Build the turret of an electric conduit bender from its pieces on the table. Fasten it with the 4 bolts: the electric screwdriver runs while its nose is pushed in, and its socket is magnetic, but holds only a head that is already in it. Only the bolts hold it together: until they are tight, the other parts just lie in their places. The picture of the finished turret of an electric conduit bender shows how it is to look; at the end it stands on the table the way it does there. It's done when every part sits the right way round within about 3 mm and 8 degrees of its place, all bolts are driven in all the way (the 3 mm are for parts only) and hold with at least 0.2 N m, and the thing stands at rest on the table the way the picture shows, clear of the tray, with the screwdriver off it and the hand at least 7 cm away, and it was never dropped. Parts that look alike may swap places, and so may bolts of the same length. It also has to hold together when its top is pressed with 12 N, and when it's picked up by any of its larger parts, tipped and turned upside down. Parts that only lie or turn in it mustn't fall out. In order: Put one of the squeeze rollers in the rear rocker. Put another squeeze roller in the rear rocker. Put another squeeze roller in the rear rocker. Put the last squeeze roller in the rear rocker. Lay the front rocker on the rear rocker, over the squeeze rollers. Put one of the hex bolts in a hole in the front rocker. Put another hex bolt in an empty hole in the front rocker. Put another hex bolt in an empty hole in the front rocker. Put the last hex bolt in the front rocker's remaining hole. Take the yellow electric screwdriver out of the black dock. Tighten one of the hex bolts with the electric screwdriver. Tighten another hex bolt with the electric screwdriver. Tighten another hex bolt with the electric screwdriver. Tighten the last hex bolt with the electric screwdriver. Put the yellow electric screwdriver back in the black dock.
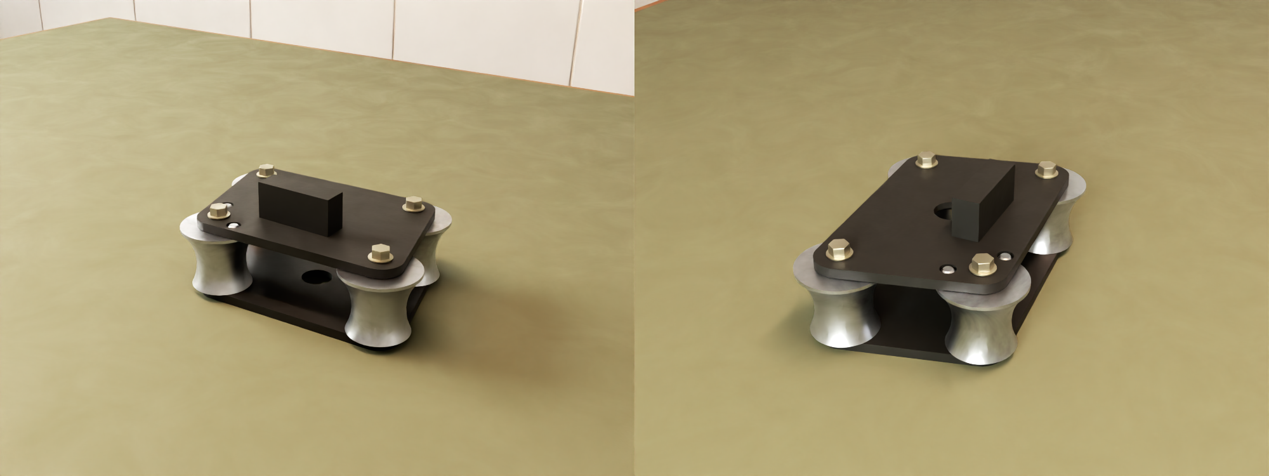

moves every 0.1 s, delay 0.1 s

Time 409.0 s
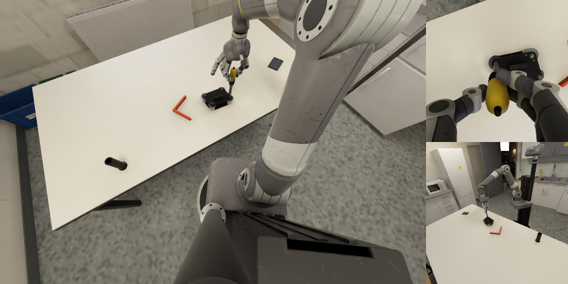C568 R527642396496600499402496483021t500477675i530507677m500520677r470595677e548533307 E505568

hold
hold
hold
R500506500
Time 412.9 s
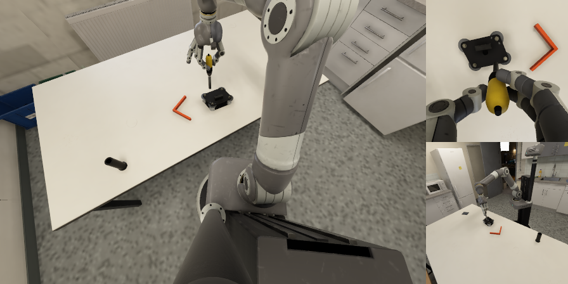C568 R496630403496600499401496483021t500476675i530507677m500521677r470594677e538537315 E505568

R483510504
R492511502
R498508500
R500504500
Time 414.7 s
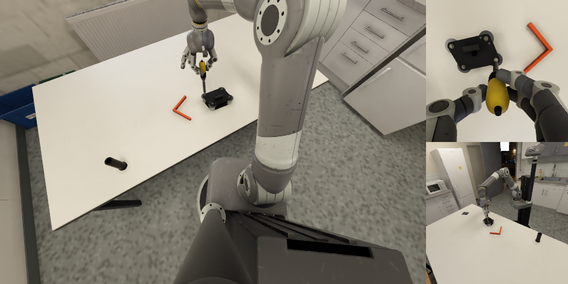C568 R490636400496600499401496483021t500476675i530507677m500521677r470594677e535538316 E505568

R499505498500500500500t500516494
R500505500
R500504500
R501504501
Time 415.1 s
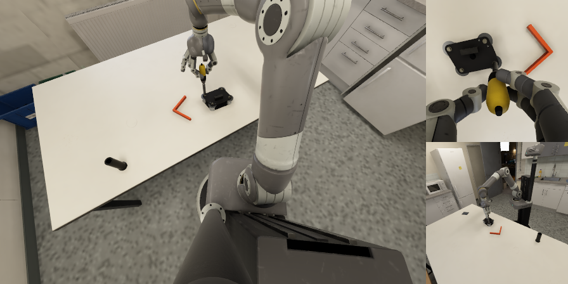C568 R489638398495600499402495483021t500476675i530507677m500521677r470594677e535538315 E505568

R502504502
R502502503
hold
hold
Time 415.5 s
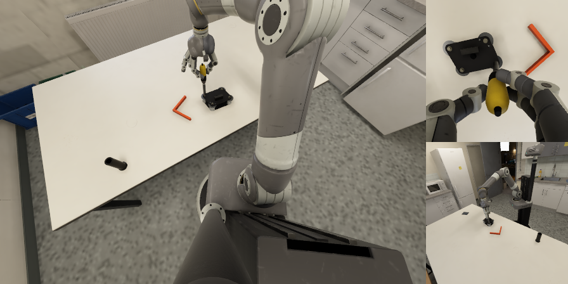C568 R490639399495600499402495483021t500476675i530507677m500520677r470594677e535538316 E505568

R500502499
hold
hold
hold
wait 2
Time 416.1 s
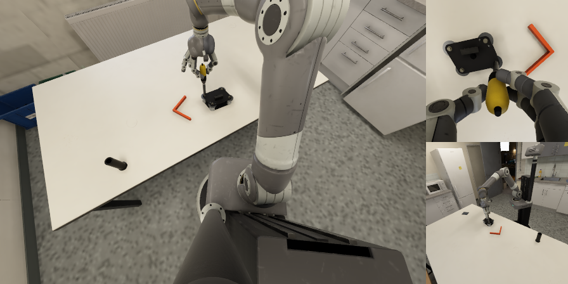C568 R490639399495600499402495483021t500476675i530507677m500520677r470594677e535538315 E505568

R500503500
R500505500
R500505500
R501505500
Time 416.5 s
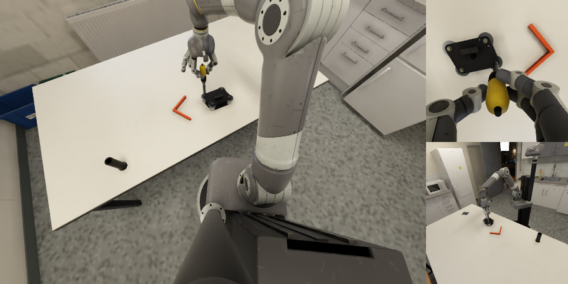C568 R490639399495600499402495483021t500476675i530507677m500520677r470594677e535538316 E505568

R501506500
R500504500
R500505500
R500506500
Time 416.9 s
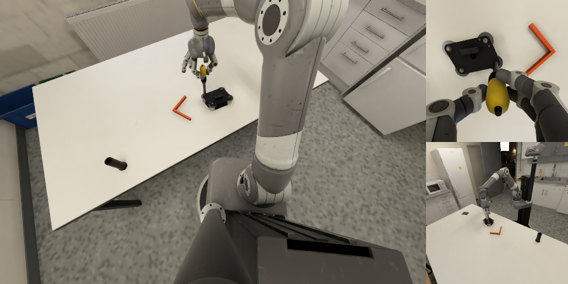C568 R490640399495600499402495483021t500476675i530507677m500521677r470594677e535538316 E505568

hold
R500506499
hold
hold
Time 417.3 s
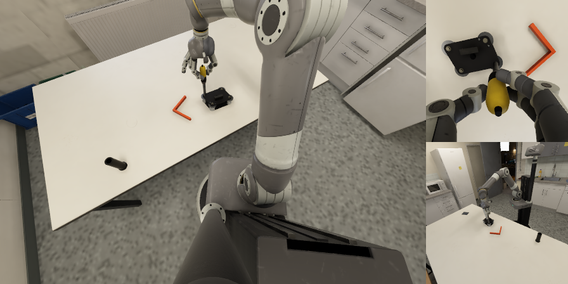C568 R490641399495600499402495483021t500476675i530507677m500521677r470594677e535538316 E505568

R501506500
R501506500
hold
R500507500
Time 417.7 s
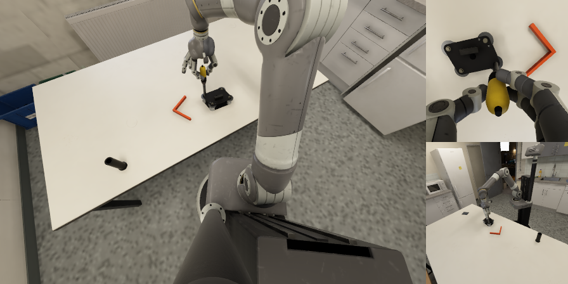C568 R490641399495600499402495483021t500476675i530507677m500521677r470594677e535539316 E505568

hold
hold
hold
hold
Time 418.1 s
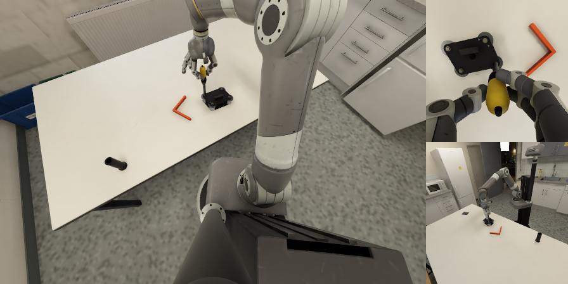C568 R490641399495600499402495483021t500476675i530506676m500521677r470594677e535539316 E505568

R500507500
hold
hold
R501506500
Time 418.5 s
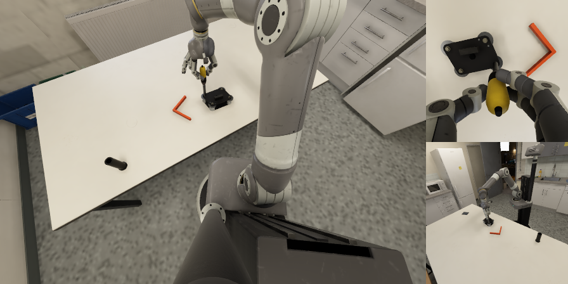C568 R490642399495600499402495483021t500477675i530506676m500521677r470594677e535539317 E505568

hold
hold
R500506500
R500507500m500483493
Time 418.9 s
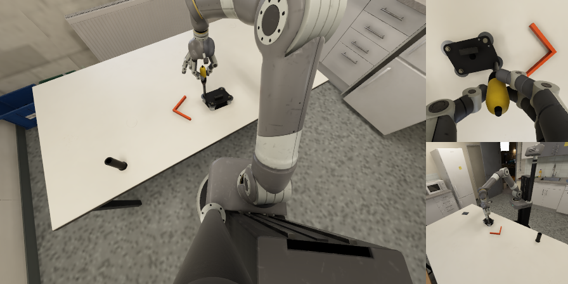C568 R490642399495600499402495483021t500476675i530506676m500521677r470594677e535539317 E505568

hold
R500507500
hold
hold
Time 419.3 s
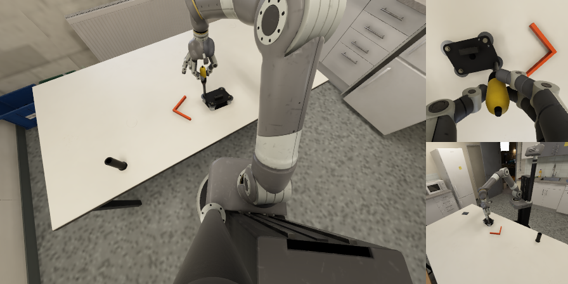C568 R490642399495600499402495483021t500476675i530506676m500520677r470594677e535539317 E505568

R501507500
hold
R500507499m500483494
hold
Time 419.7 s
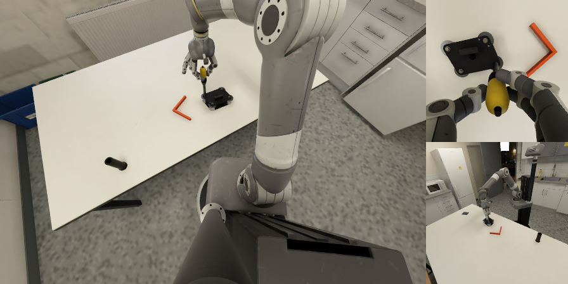C568 R490642399496600499402496483021t500476675i530506676m500520677r470594677e535539317 E505568

R500507500
hold
R500507500t500516495i500490496
R500508500i500489495
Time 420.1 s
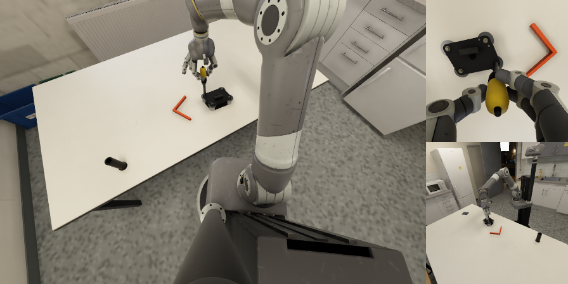C568 R490643399496600499402496483021t500476675i530506676m500520677r470594677e535539317 E505568

hold
hold
hold
R500507500
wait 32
Ri500490495
hold
hold
hold
hold
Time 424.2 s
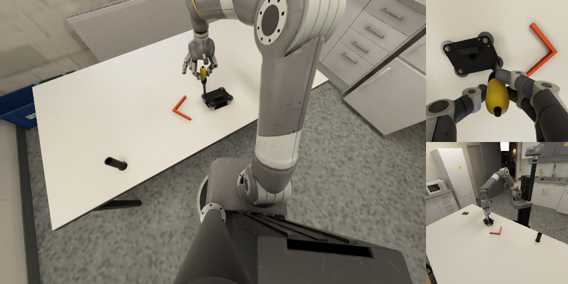C568 R490643399496600499402496483021t500476675i530506676m500520677r470594677e535539317 E505568

hold
hold
hold
hold
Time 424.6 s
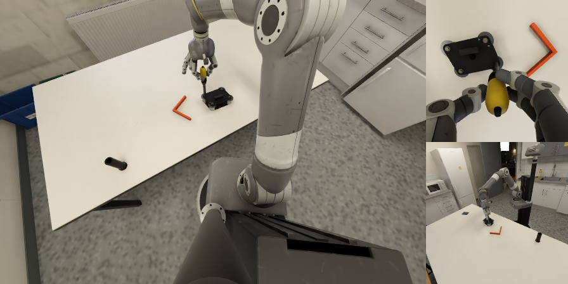C568 R490643399496600499402496483021t500476675i530506676m500520677r470594677e535539317 E505568

hold
R500505500
R500497500
R498486499
R493472494t500517494
R486461487
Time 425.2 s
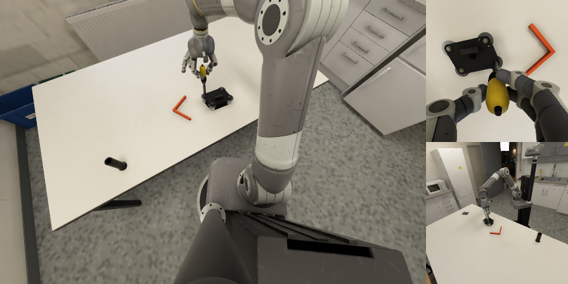C568 R489639398496600499401496483021t500476675i530506676m500520677r470594677e535538315 E505568

R476468476
R468480468
R465489464
R464492463
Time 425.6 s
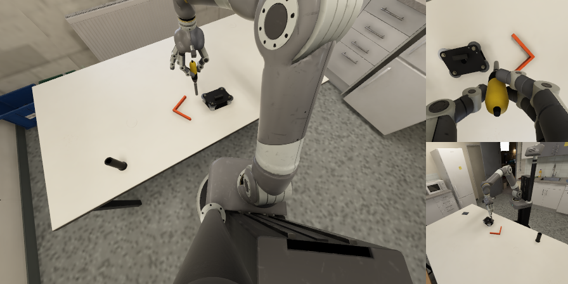C568 R478627387495600500402495483021t500476675i530506676m500520677r470594677e533534307 E505568

R463493463
R463494463
R463493463
R463493462
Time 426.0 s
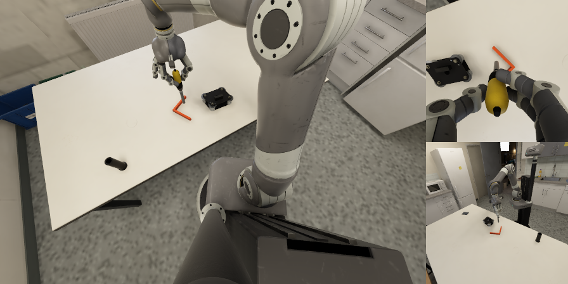C568 R461624371496600500401496483021t500476675i530506676m500520677r470594677e529531300 E505568

R463493463
R463494463
R463494464i500490496
R463493463
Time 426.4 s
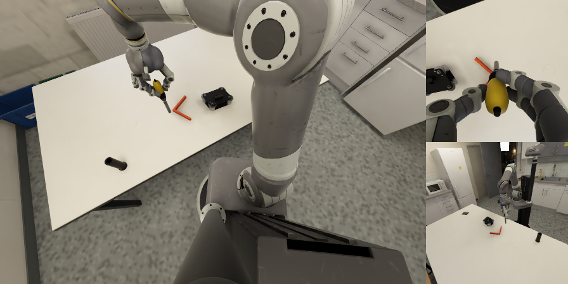C568 R444621354496600500401496483021t500476675i530506676m500520677r470594677e524530296 E505568

R463493462
R463493463
R463494464
R464494464
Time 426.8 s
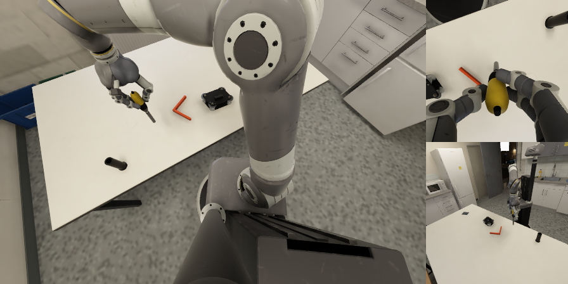C568 R428618338496600500401496483021t500476675i530506677m500520677r470594677e518531295 E505568

R464494463
R464493463
R463494464
R463494464
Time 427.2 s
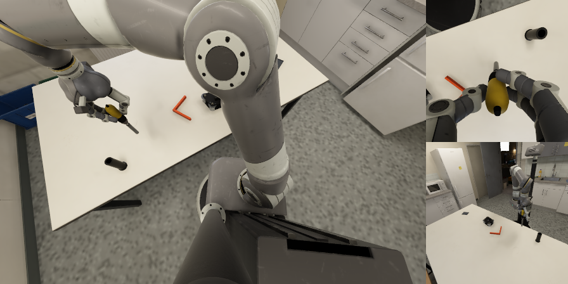C568 R411616322496600499401496483021t500476675i530506677m500520677r470594677e509534294 E505568

R463494463
R463493463
R463494464
R465496466
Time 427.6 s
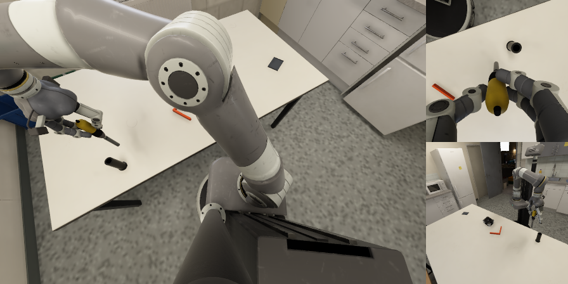C568 R394613306496600499401496483021t500476675i530506677m500520677r470594677e496540292 E505568

R471503471
R477510477
R485517485
R492520492
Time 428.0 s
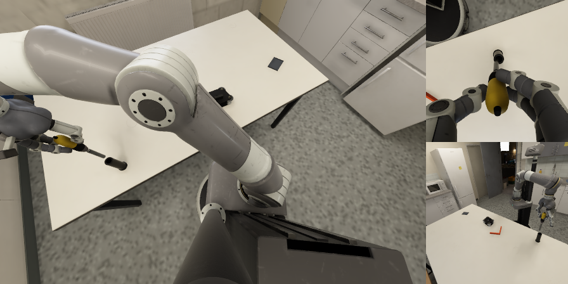C568 R382616294496600499401496483021t500476675i530506677m500520677r470594677e483547288 E505568

R498518497
R500512500
R500505500
hold
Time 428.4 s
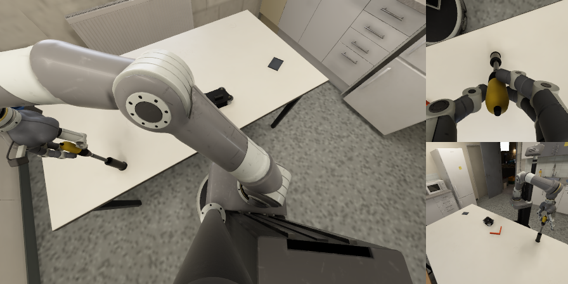C568 R381624292496600499401496483021t500476675i530506677m500520677r470594677e481549289 E505568

hold
R501499501
hold
hold
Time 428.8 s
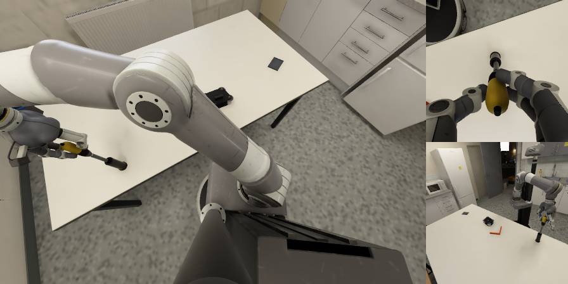C568 R381624293495600499402495483021t500476675i530506677m500520677r470594677e481549289 E505568

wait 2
R500505500
R500512500500500499500
R501521500
R501528500
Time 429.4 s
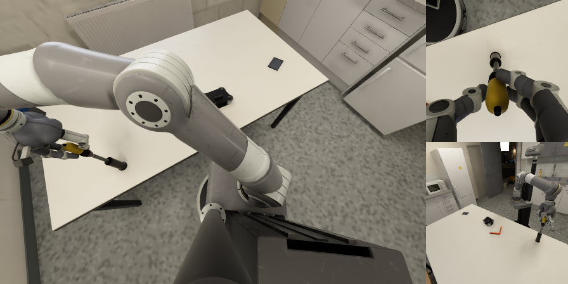C568 R380626293496600499401496483021t500476675i530506677m500520677r470594677e481550289 E505568

R501531500
R501531499e497506508
R501529499
R500525500
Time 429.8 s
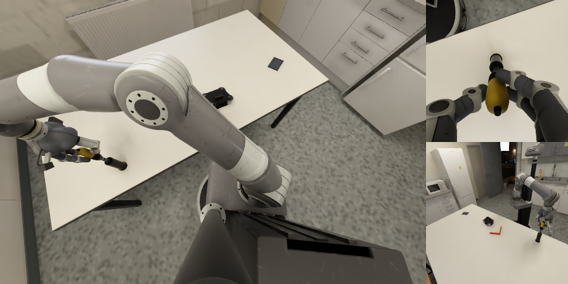C568 R381640292496600499401496483021t500476675i530506677m500520677r470594677e480552292 E505568

R500519500
R501512500
R501505500
hold
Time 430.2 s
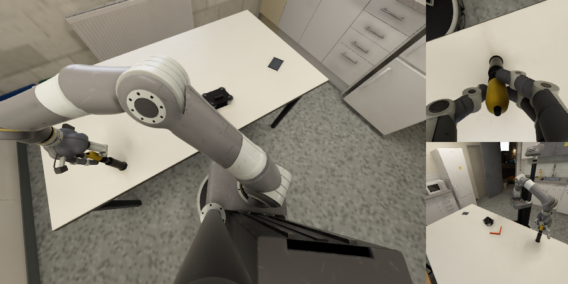C568 R381649293496600499401496483021t500476675i530506677m500520677r470594677e478554294 E505568

hold
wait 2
R500500500
R500501500
R500503500
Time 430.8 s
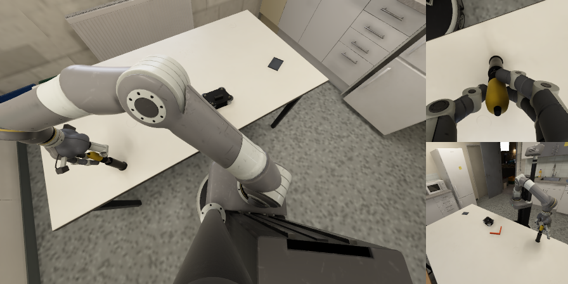C568 R381650293496600499401496483021t500476675i530506677m500520677r470594677e478554294 E505568

R501504500
R501504500
R500504500
R500504500
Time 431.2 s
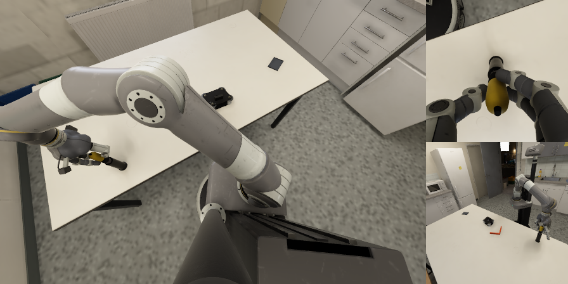C568 R381652293496600499401496483021t500476675i530506677m500520677r470594677e478555294 E505568

hold
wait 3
Rt500514495i500492496m500486495
Rt500505498i500497498m500494498
Rt500499500i500501500m500501500
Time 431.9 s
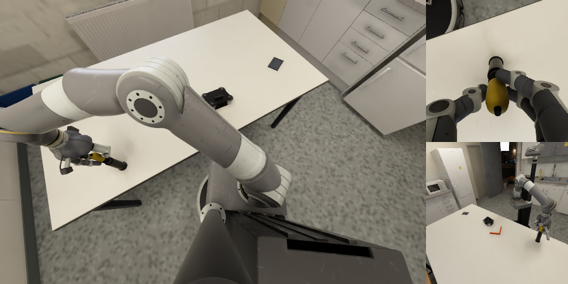C568 R381653293496600499401496483021t500476675i530506677m500520677r470594677e478555294 E505568

R500500500t500498500i500502500m500502500
Rt500497500i500503500m500503500
Rt500496500i500504500m500504500
Rt500488500i500519500m500512500r500514493
